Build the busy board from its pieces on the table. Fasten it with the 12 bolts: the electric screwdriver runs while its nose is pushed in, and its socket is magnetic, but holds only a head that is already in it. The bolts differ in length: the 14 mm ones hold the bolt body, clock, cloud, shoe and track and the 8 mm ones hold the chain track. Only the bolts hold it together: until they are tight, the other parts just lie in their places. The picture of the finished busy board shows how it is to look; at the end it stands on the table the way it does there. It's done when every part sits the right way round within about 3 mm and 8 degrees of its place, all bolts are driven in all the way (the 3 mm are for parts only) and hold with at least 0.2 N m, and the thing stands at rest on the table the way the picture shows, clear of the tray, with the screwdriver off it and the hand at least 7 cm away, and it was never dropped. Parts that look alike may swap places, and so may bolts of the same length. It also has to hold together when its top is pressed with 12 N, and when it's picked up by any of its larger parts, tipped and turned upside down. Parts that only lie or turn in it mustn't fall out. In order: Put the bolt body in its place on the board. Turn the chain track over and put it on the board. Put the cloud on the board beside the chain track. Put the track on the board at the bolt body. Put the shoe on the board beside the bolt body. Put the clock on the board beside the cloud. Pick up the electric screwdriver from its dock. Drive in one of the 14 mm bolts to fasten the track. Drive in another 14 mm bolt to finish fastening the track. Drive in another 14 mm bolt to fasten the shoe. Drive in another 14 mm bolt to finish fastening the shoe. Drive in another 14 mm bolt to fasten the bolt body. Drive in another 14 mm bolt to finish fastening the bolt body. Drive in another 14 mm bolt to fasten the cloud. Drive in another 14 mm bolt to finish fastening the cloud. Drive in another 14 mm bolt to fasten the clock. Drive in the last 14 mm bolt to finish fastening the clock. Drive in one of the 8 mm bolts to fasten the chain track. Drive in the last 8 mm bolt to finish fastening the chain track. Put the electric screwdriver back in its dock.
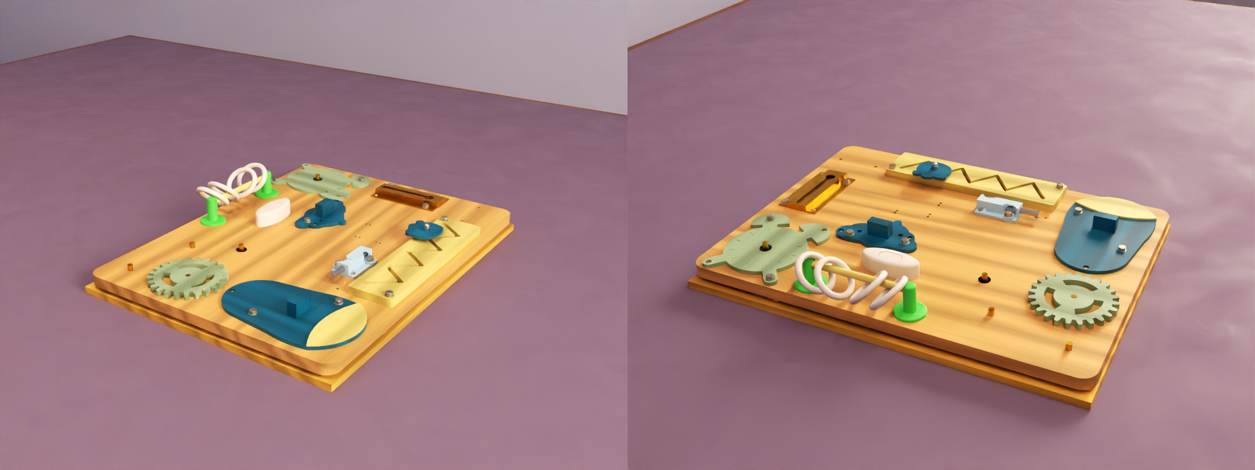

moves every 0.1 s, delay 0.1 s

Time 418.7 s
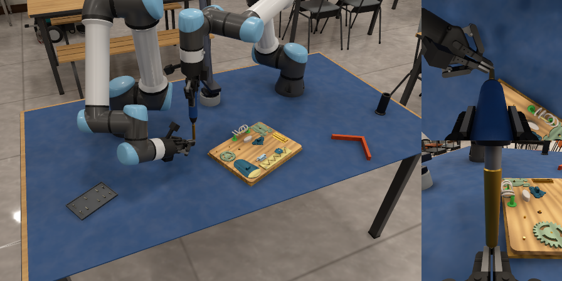C540 R481714506568535564568500427002 L483668508500600501525499597032

hold
hold
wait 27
L501500500500503501500
L501500501500516501500
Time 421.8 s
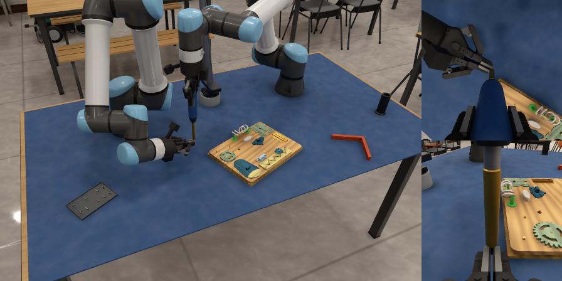C540 R481714506568535564568500427002 L483668508501600500525499597032

L499499501500529500500
L499499501500535500500
L500500499501537500500
L500500500501536500500
